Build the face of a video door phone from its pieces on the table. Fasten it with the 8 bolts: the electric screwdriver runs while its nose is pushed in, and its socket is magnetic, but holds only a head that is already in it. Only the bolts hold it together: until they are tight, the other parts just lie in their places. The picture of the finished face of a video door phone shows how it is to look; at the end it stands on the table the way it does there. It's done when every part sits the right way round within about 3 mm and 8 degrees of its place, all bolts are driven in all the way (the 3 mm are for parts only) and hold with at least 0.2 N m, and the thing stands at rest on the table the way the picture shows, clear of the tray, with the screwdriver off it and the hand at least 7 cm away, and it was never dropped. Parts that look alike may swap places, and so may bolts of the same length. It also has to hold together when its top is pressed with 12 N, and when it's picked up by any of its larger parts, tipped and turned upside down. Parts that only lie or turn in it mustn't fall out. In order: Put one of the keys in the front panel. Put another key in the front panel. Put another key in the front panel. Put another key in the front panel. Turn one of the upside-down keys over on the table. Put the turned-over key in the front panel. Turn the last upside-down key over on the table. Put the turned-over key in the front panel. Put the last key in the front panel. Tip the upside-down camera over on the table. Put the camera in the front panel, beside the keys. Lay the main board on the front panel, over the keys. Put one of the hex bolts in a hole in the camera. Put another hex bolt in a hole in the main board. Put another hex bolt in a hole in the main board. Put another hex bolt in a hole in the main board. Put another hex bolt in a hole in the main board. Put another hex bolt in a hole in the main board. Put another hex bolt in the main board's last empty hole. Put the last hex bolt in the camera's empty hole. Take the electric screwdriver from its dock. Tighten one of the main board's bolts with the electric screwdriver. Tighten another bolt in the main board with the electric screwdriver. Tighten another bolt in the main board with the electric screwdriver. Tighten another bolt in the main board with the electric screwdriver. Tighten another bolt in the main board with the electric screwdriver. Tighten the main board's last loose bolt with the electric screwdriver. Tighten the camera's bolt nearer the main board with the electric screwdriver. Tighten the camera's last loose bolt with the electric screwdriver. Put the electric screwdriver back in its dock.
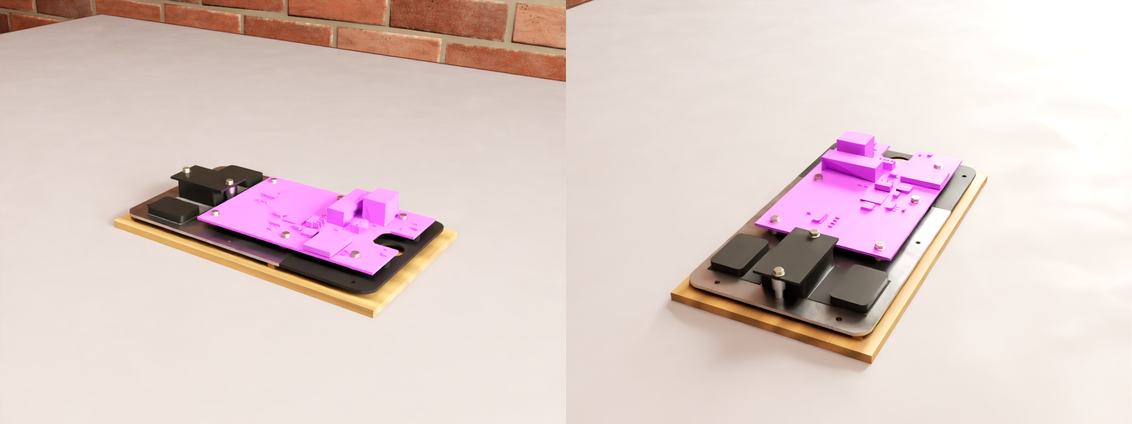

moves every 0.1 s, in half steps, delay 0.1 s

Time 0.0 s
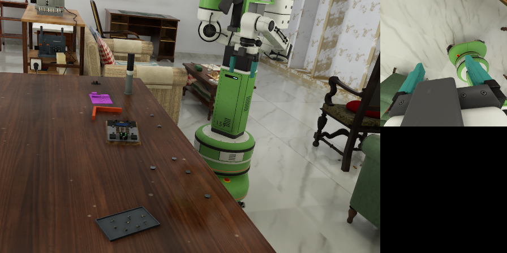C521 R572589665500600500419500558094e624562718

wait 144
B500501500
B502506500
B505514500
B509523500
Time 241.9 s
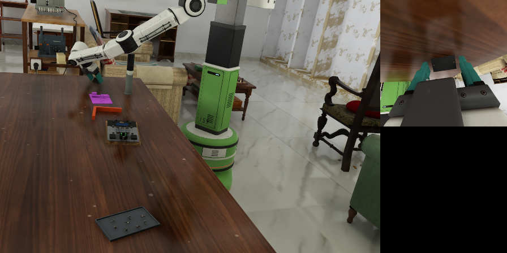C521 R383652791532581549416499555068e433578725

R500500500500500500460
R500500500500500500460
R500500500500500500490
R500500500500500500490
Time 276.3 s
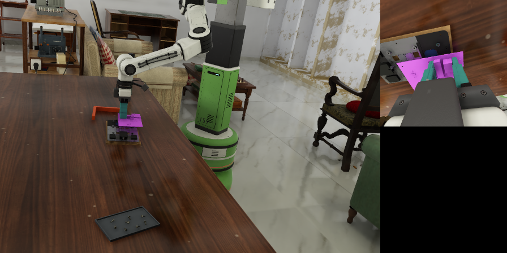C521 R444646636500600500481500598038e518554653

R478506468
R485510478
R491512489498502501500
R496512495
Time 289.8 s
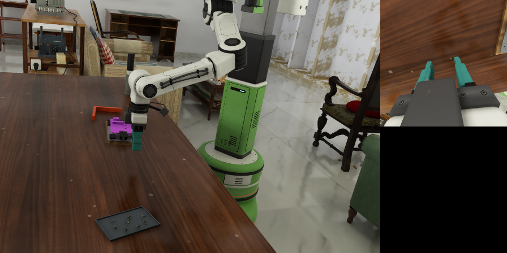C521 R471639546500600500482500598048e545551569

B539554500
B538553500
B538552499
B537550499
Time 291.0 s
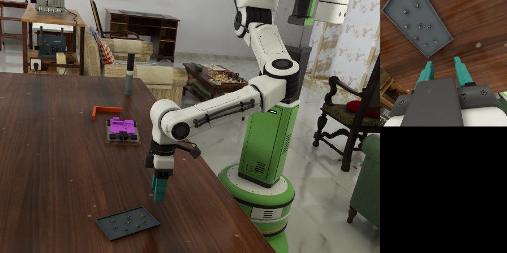C521 R496640474500600500482500598048e570551497

B516522500
B513517500
B509513500
B506509500
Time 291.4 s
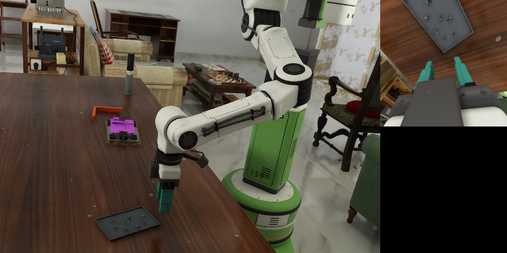C521 R500640462500600500482500598048e573551485

hold
hold
hold
hold
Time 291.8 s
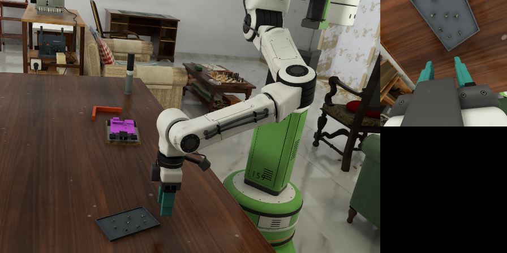C521 R500639460500600500482500598048e574551483

hold
hold
hold
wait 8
R500500500500500500540
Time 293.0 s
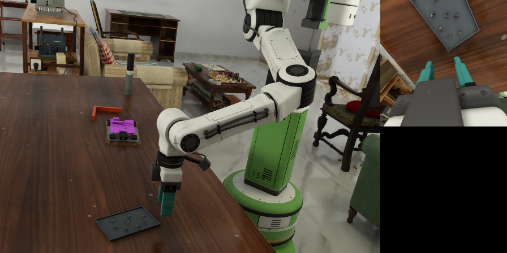C521 R501640460500600500482500598048e574551483

R496498502500504500540
R488498503502510499540
R476498505501518497540
R466498507500526496539
R454496508500538494500
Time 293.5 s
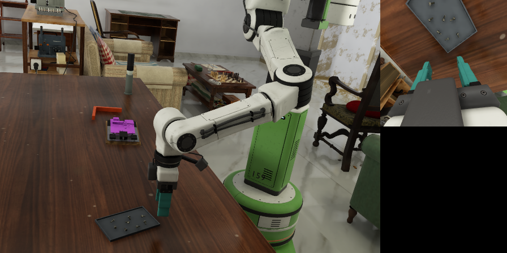C521 R498639460501600500490500599064e572551482

R441496509500546494500
R434500512499552492500
R434506512497554493500e416492507
R434514512497554493500
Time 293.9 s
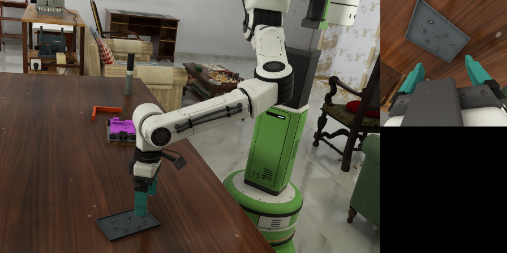C521 R486639462506600499522500598094e558551482

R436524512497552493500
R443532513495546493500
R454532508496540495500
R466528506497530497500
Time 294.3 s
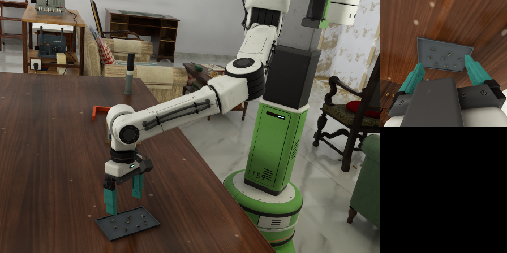C521 R473644464510599494556499583094e540552486

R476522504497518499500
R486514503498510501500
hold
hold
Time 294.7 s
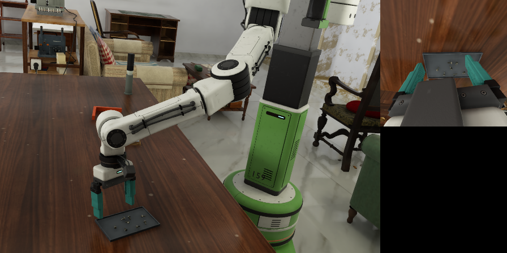C521 R467649465511599491569499573094e533555489

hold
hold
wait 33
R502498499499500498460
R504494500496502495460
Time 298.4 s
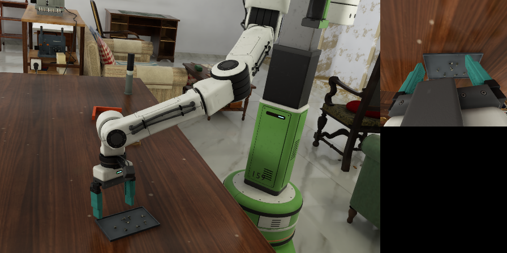C521 R467649465510599491569500572094e533555489

R510490498490506491460
R519482499482512483460
R528476495476514478460e482464494
R534474494469518472460
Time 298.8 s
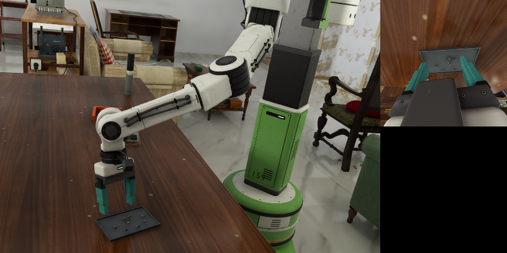C521 R470646465518596480573500568070e532552489

R541476494461520469466
R543482493458522467500
R544492492457522470500e459484515
R545506494455522471500
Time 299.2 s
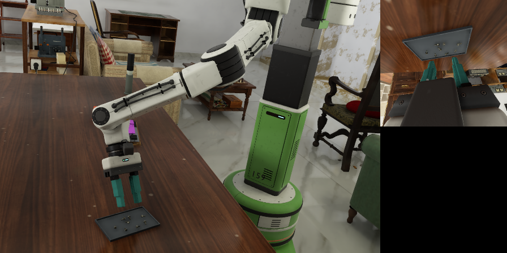C521 R479642463533581452583500556034e527545489

R542512496454522473500e467524525
R535516496460520477500
R529514497467516483500e483538522
R521510498476510488500
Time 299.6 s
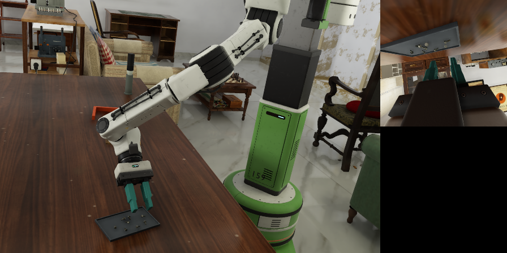C521 R487644462536556425590500543032e520548493

R513506499484506493500e498526510
R506502498492504497500
hold
hold
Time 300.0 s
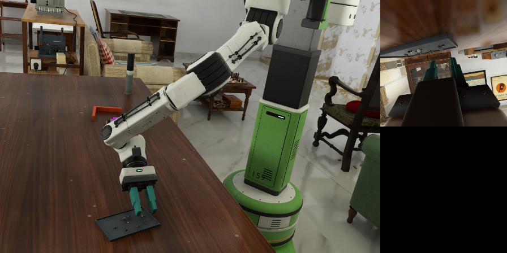C521 R489645461535547419592500539032e519553495

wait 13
R500500500500500500480
R500502500
R501506502
R501508502
R500512500500498500500
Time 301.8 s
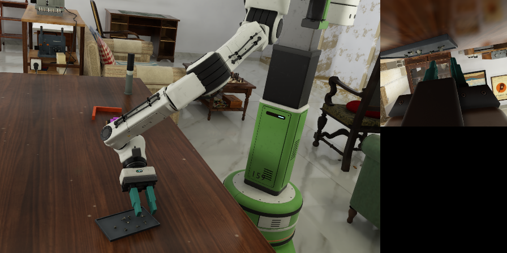C521 R489646461535547419592500539032e519553496

R500512500
R500512500
R501512502
R500510500
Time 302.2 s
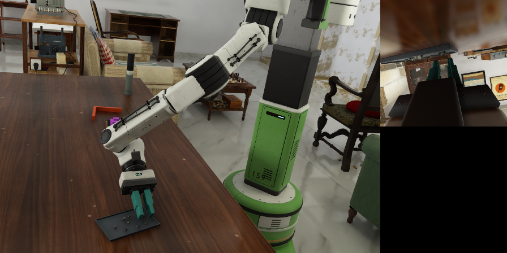C521 R489649461536547419592500540015e518556497

R498508501
R498508501
R500508500
Re506510500
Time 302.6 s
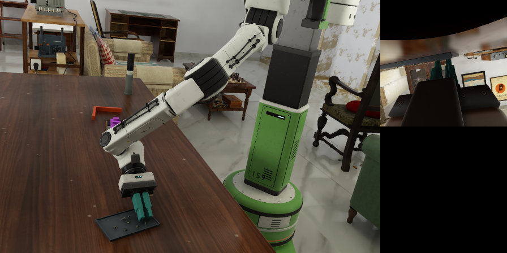C521 R489651461536547419592500540012e518558498

R500502500
hold
hold
hold
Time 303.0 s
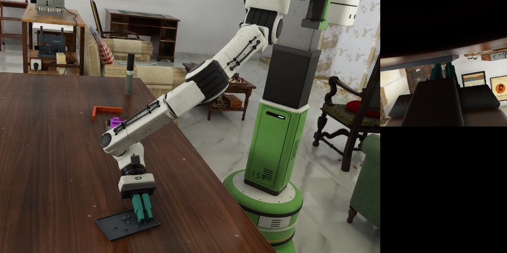C521 R489652461536547419592500540012e519559498

hold
R500500500500500500488
hold
hold
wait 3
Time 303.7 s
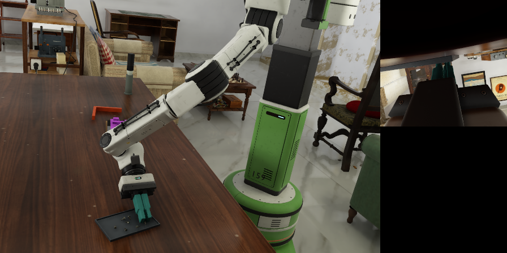C521 R489652461536547419592500540006e519559498

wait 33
R500494500
R501486502
R498472510503498501500
R495464524507496501500
R491458541510492504500
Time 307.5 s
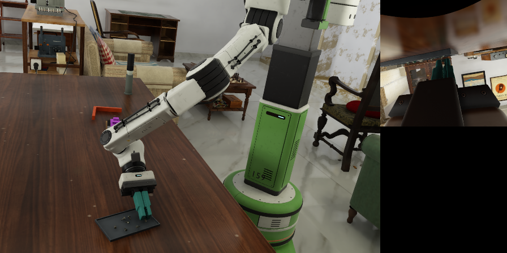C521 R489650462536547419592499540006e519557497

R486456560516490508500
R479460580522486511500
R477470596525484513500
R474482606526482515500e496498502
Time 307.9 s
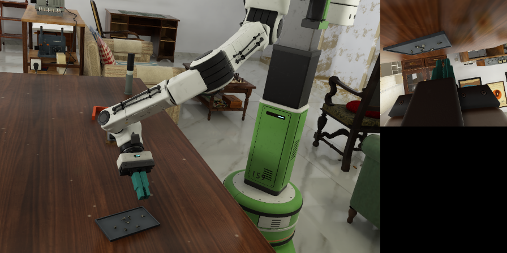C521 R486641472537557426589500545006e521550493

R474492610528480516500
R472498611529480518500
R472502611527480519500
R473502613527482519500
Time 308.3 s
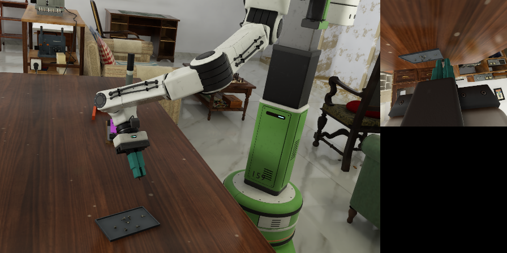C521 R480638498538576447581500558006e520552494

R474502615526482522500e499528513
R473500613527480523500
R471500614525480524500
R471502614525482524500
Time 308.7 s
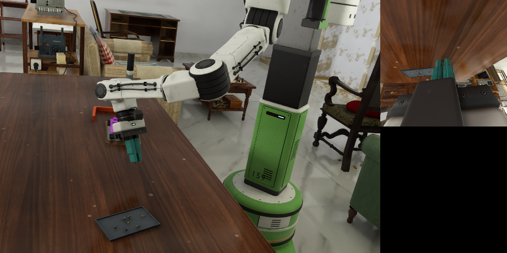C521 R474638522531590468572500569006e520558497

R471500614523482525500e498536520
R471500614521482526500
R471502614522482528500
R472502611522480528500
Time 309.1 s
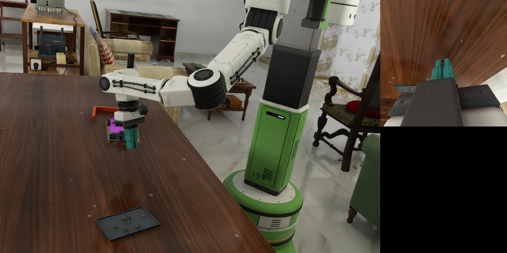C521 R467638546516598487562500578006e520566502

R472500611520480528500e497540529
R474504610518482527500
R474510606516484528500
R477514596515484526500
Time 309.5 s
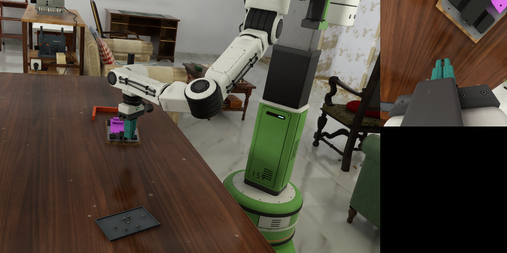C521 R461639570497600502551500586006e519575508

R479514580511486521500
R485512558507490517500
R491510536505494511500
R496506517
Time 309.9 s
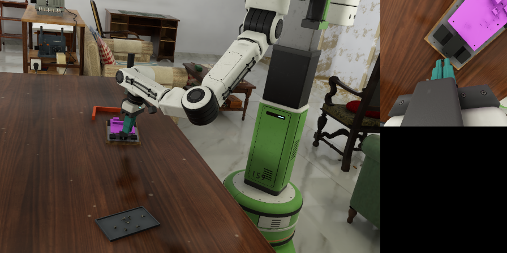C521 R456642587481598509542500591006e518583516

hold
hold
hold
hold
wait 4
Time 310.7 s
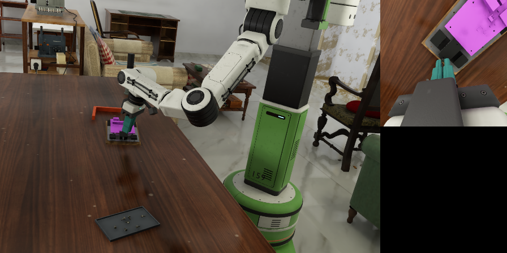C521 R456643589478597510541500591006e518584518

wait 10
R500504500
R500508500
R502514499
R502518499
R502516499
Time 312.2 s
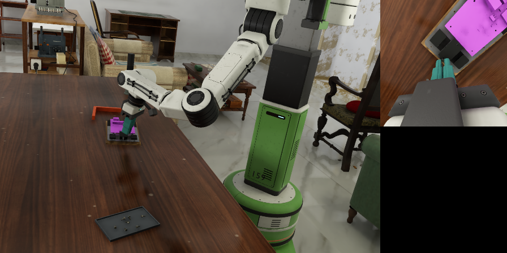C521 R456645589478597510541500591006e519585518

R501512502e500498500
R500508500
R500506500
R500504500
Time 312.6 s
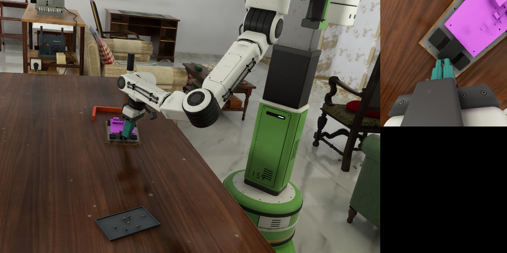C521 R456648589478597510541500591006e519585518

R500502500
hold
hold
hold
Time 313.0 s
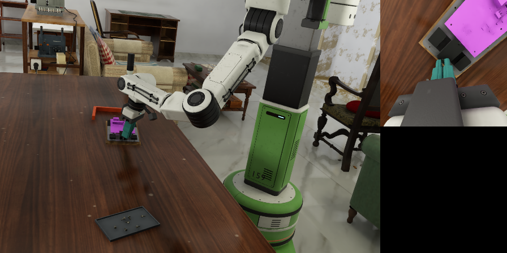C521 R456648589478597510541500591006e520586518

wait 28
R500500500500500500514
R500500500500500500504
hold
hold
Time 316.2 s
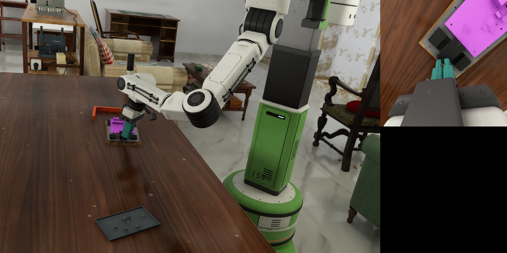C521 R456648589478597510541500591006e520586518

hold
R501498502
R501494502
R502488499
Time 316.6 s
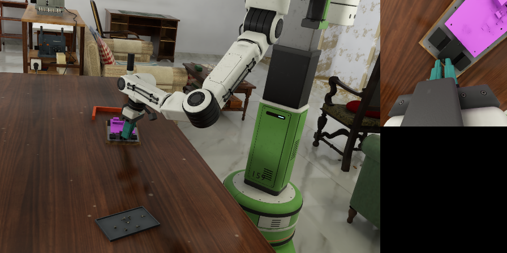C521 R456648589478597510541500591010e520586518

R503482497
R503478497
R502478499
R503480501
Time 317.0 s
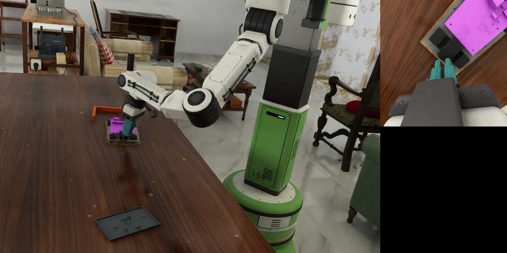C521 R456645589478597510541500591010e519585517

R503486501
R502492499
hold
R500498500
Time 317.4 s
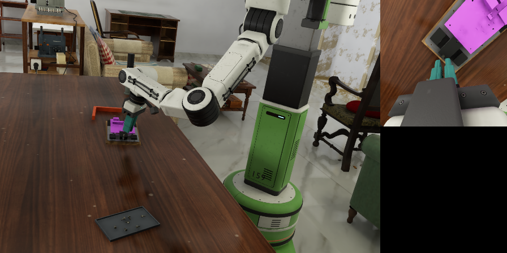C521 R457642589478597510541500591010e519584517

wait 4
R500498500
Re492510497
Re489518494
Re489524494
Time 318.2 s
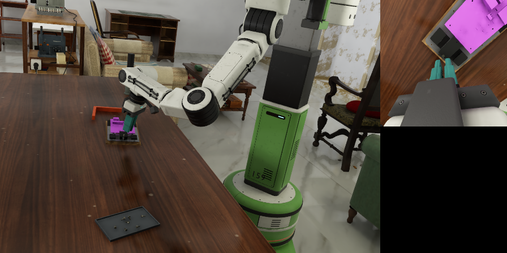C521 R457642589478597510541500591010e518584516

Re490522496
Re490524496
Re490522496
R501500502
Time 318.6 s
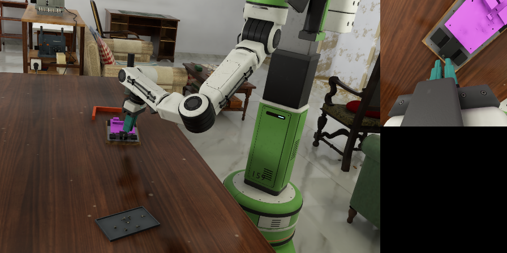C521 R457642589478597510541500591010e516589515

Re493514499
R500502500
hold
R500498500
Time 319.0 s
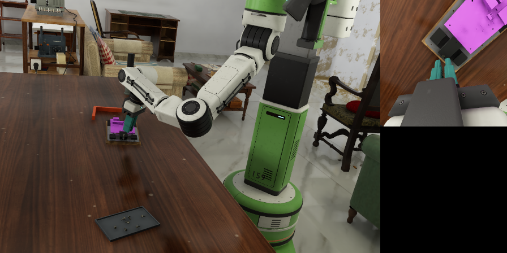C521 R457642589478597510541500591010e515593515

hold
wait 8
R500500500500500500522
R505498496499496498500
R514496488498490496500
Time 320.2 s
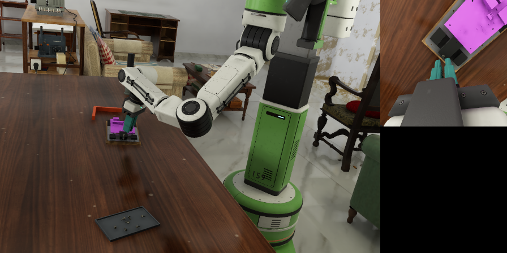C521 R457642589478597510541500591010e515592515

R526492474497480493500
R537492459497470486500
R549490445497458482500
R558492437497450477500e537504474
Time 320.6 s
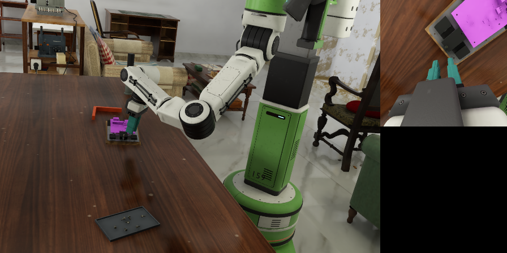C521 R462640584483598506528499596025e518593513

R561494432499446477500e532480457
R558496426499444477500e528454443
R553496424501444476500e536448440
R549498424505444474500e554472452
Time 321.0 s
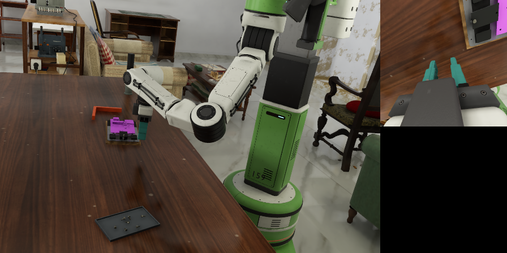C521 R474639569498600501489499599032e526590504

R544498423509442475500e564480456
R540498423512442476500e570480460
R533498423513444479500
R531500422514444481500
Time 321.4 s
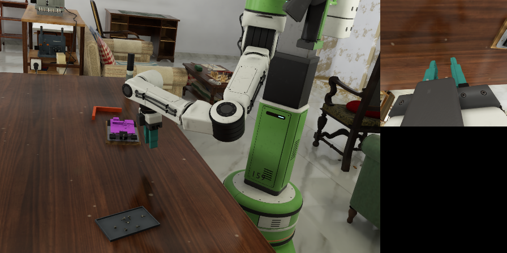C521 R484639553513599510449499586032e539584495

R527500424517444482500
R522500422517446484500
R519500421520446485500e570508497
R515498420521444487500
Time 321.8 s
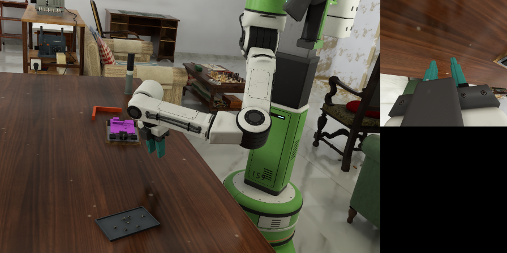C521 R490639537518594528419498558032e557587493

R508498421522444491500
R505500422523444493500
R501502419522444495500
R499502418523444497500
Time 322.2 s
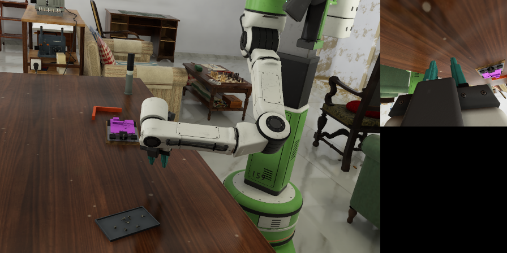C521 R493638520509586549402498520032e569590494

R494500418522444502500e531514513
R488500418523444503500
R483500418522444506500
R479500418521444509500
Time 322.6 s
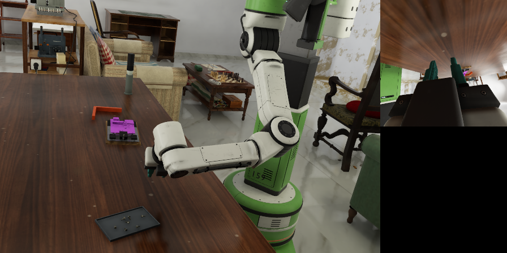C521 R491638503485577563402499478032e576593497

R474502416520444511500
R470504413520444511500
R465512415519444514500
R460518415516444517500
